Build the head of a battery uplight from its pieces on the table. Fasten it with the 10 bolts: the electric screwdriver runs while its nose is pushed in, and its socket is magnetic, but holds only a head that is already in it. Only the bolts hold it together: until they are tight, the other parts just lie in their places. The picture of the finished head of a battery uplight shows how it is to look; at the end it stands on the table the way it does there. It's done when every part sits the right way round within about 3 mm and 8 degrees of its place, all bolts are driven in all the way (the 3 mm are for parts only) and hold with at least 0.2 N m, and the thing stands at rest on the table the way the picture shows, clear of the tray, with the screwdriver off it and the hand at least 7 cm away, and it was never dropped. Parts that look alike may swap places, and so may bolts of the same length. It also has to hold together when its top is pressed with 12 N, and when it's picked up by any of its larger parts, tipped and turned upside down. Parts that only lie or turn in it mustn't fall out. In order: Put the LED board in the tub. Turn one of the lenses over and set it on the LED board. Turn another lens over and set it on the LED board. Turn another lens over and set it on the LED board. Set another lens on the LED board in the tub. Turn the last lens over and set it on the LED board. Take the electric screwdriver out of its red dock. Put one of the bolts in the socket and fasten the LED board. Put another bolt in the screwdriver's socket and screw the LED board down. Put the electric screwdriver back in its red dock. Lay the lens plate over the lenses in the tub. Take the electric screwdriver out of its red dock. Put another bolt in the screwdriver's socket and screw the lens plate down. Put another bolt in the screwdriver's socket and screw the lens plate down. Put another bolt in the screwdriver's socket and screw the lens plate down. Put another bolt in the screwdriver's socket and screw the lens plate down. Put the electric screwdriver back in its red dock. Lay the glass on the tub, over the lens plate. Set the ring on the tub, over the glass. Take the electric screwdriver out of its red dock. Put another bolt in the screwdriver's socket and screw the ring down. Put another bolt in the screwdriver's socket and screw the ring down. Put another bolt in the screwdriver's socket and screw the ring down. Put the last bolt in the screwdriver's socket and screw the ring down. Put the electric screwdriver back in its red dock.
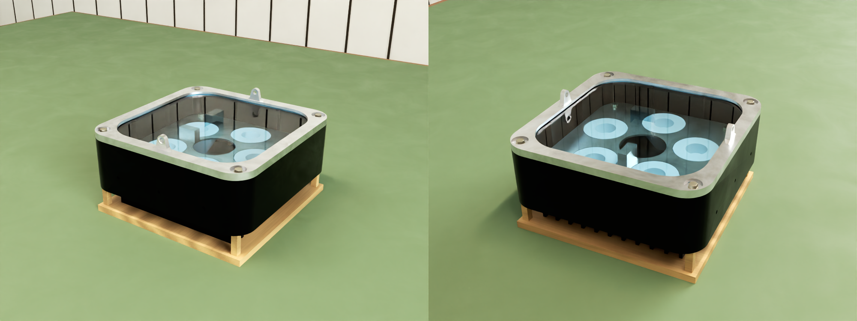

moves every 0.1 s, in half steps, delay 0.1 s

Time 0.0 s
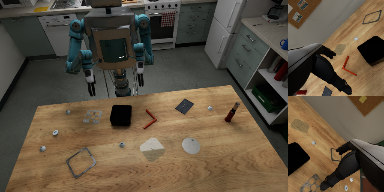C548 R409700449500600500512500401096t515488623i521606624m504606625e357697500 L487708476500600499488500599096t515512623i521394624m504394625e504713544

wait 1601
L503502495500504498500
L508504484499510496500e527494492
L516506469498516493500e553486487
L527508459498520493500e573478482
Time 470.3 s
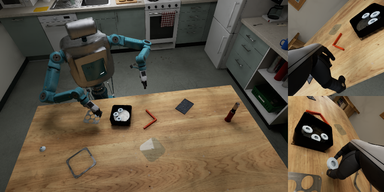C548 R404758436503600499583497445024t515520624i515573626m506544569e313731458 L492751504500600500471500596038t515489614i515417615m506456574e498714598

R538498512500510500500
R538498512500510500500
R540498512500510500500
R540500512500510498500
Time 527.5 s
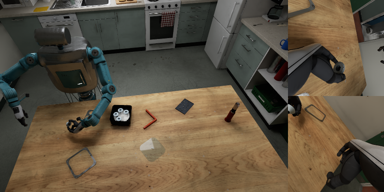C548 R280751418500600500538500407038t515511614i515584615m506544574e217715487 L355764418415513552529430566023t515480625i515428626m506456568e423738480

L581490515473530485500
L581488515471528484500
L580488517471526484500
L583486515471526484500
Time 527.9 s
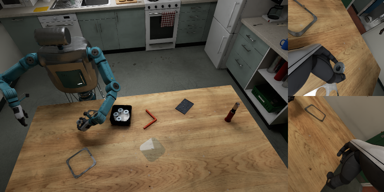C548 R280751418500600500538500407038t515511614i515584615m506544574e217715487 L373763422431535563536442573023t515480625i515428626m506456568e433732479

L583486515471526484500
L582490517469524484500
L580488518469522484500
L582486519469522484500
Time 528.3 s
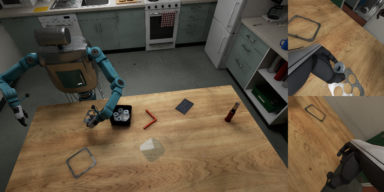C548 R280751418500600500538500407038t515511614i515584615m506544574e217715487 L392761425448557563544455578023t515480625i515428626m506456568e442728483

L582486517469520484500
L580490517467518483500e550476538
L580490518467518483500
L579490520467518483500
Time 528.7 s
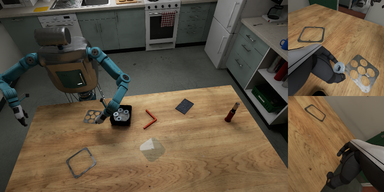C548 R280751418500600500538500407038t515511614i515584615m506544574e217715487 L411759429465578553551468580023t515480625i515428626m506456568e453723490

L579492520467516483500
L581492521467514483500
L583490523467512483500
L585488524467512483500
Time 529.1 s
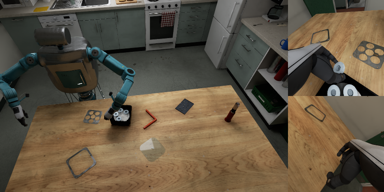C548 R280751418500600500538500407038t515511614i515584615m506544574e217715487 L429758432481592534557482580023t515480625i515428626m506456568e463719502

L585490524467510485500
L583492523465510485500
L575496521469508486500
L560508517476504490500
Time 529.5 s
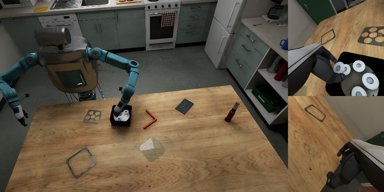C548 R280751418500600500538500407038t515511614i515584615m506544574e217715487 L448756436494599509562496579023t515480625i515428626m506456568e471712518

L539524510483502494500
L519538505
L505538503
L500530502500500500500
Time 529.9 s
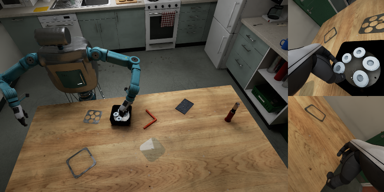C548 R280751418500600500538500407038t515511614i515584615m506544574e217715487 L455762438498600499563502578023t515480625i515428626m506456568e473709526

L500518502
L500510502
hold
hold
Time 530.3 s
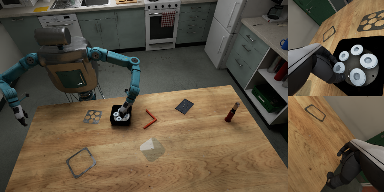C548 R280751418500600500538500407038t515511614i515584615m506544574e217715487 L455766438498600499563502578023t515480625i515428626m506456568e473710526

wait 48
L500502500
L500506498t500495499i501505499
L499514498m500500501
L499520498t500496499
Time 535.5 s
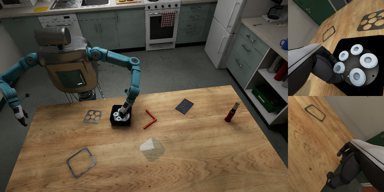C548 R280751418500600500538500407038t515511614i515584615m506544574e217715487 L455767438498600499563502578023t515481625i515428625m506456568e473711526

L500520498
L500514498499500498500
L500510500i500504500
L500506500500500500500
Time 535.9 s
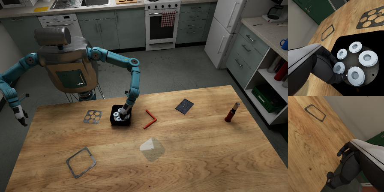C548 R280751418500600500538500407038t515511614i515584615m506544574e217715487 L455770438499600499563502578024t515481624i515428625m506456569e472713525

Lm500500501
hold
hold
hold
L500500500
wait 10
Lt501496500
hold
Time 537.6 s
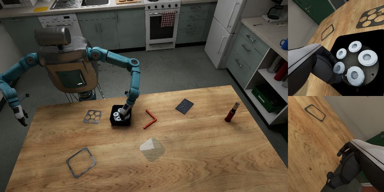C548 R280751418500600500538500407038t515511614i515584615m506544574e217715487 L455771438498600499563502578024t515481624i515428626m506457570e472713525

hold
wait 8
Lt500496499
hold
hold
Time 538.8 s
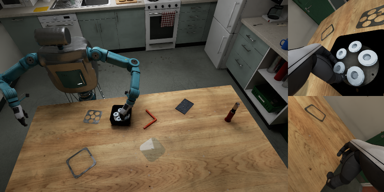C548 R280751418500600500538500407038t515511614i515584615m506544574e217715487 L455771438498600499563502578024t515481625i515428626m506457570e472713525

hold
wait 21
L500500502
hold
hold
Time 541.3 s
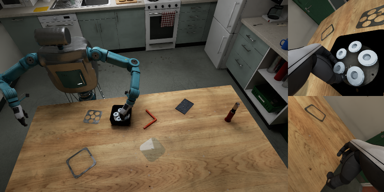C548 R280751418500600500538500407038t515511614i515584615m506544574e217715487 L455771438498600499563502578024t515481624i515428626m506457570e472713525

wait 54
Lt500497500i501503500
Lt500499500i500501500
Lt500501500i500499500
Lt500502500i500498500
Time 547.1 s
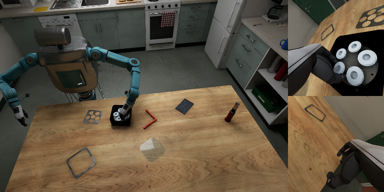C548 R280751418500600500538500407038t515511614i515584615m506544574e217715487 L455771438498600499563502578024t515481624i515427626m506457570e472713525

Lt500502500i500498500
Lt500503500i500497500
Lt500504500i500494500m500500501
Lt500502500i500496499m500500503
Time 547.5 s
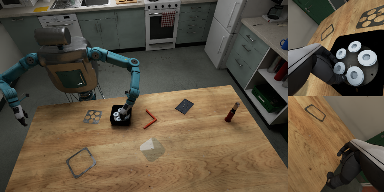C548 R280751418500600500538500407038t515511614i515584615m506544574e217715487 L455771438498600499563502578029t515484624i515424626m506456570e472713525

Lm500500503
Lm500500503
hold
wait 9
L500496500
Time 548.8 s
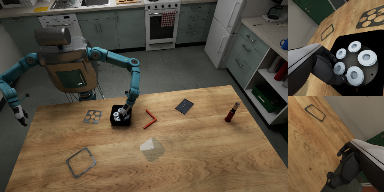C548 R280751418500600500538500407038t515511614i515584615m506544574e217715487 L455771438498600499563502578032t515485624i515421625m506457574e472713525

L498492500
L500480500e506484501
L500466500
L500450500
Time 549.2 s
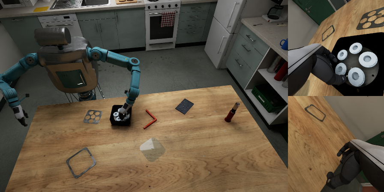C548 R280751418500600500538500407038t515511614i515584615m506544574e217715487 L455768438498600499563502578032t515485624i515421625m506457574e472712525

L500440502
L502444500
L500460498
L500478498
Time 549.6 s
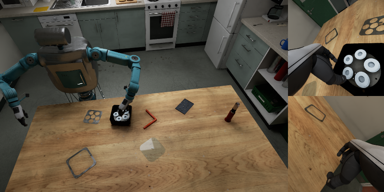C548 R280751418500600500538500407038t515511614i515584615m506544574e217715487 L455756438498600499563502578032t515485624i515421625m506457574e474706526

hold
hold
hold
hold
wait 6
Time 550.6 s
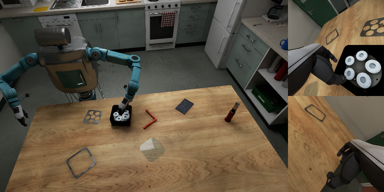C548 R280751418500600500538500407038t515511614i515584615m506544574e217715487 L455754438498600499563502578032t515485624i515421625m506457574e474706526

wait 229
Rt503501501i501500500
Rt523511503i503499498m499502506
Rt546532497i504500496m499511517
Rt551553483i505498492m499525530
Rt531565468i504498493m500534528
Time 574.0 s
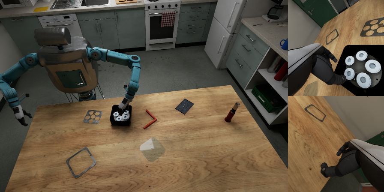C548 R280751418500600500538500407023t550529616i518583612m504549587e217715487 L455754438498600499563502578032t515485624i515421625m506457574e474706526

Rt507556466i503498495m502528518
Ri502499498m499515507
Rt494513492m499508502
Rt494506498
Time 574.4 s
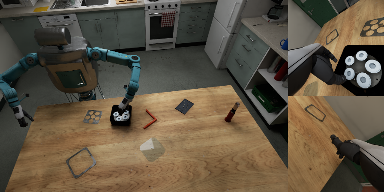C548 R280751418500600500538500407000t570592580i523581605m505580611e217715487 L455754438498600499563502578032t515485624i515421625m506457574e474706526

Rt495502501
Rt497502500m500501500
B501503501
B502508502
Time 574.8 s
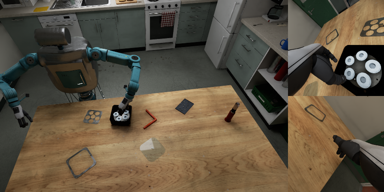C548 R280751418500600500538500407000t565595580i523581605m505584611e217715487 L455754438498600499563502578032t515485624i515421625m506457574e474706526

B503512503
B504517504
B505521505
L502500500 B507525506
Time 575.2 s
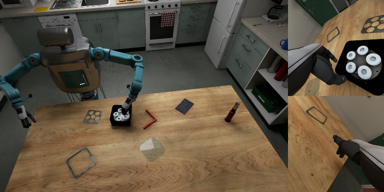C548 R288751417500600500539500408000t565595580i523581605m505584611e223715486 L463754438498600499562502578032t515485624i515421625m506457574e479706527

B508530507
B508534508
B509537509
B510541511
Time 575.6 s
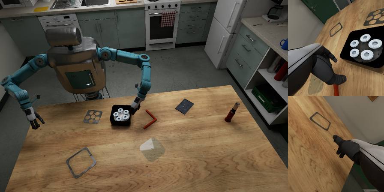C548 R305751414500600500541500409000t565595580i523581605m505584611e238715482 L480754440498600499560502580032t515485624i515421625m506457574e493705528

B511545512
B512549512
B513552512
B514554513
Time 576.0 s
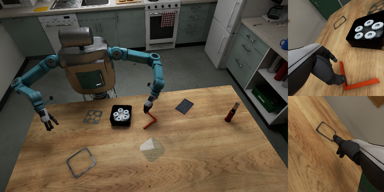C548 R332751410500600500544500410000t565595580i523581605m505584611e261715475 L505754442498600499557502582032t515485624i515421625m506457574e514705531

B514557514
B514560515
B515562516
B516564516
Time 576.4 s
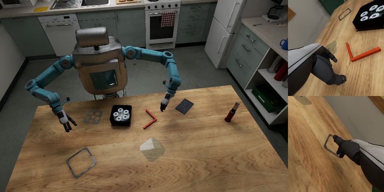C548 R365751407500600500548500412000t565595580i523581605m505584611e290715469 L536754447498600499553502585032t515485624i515421625m506457574e541705536

B516566516
B516568516
B517569517
B517570517
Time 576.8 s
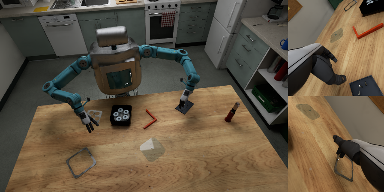C548 R402751405500600500553500415000t565595580i523581605m505584611e324715464 L572754454498600499549502587032t515485624i515421625m506457574e572705543

B517570517
B517570517
B517570518
B517570518
